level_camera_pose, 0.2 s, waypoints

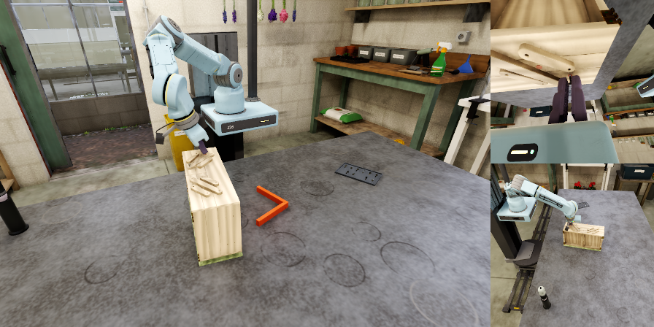R -135 330 706, 31 93 17, -45 -2 89, 6. Base. Camera 521, -1 48 88, 100 2 0
R466582427531593517455498589006 B500500500

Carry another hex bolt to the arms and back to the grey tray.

R466582427531593519451499587005
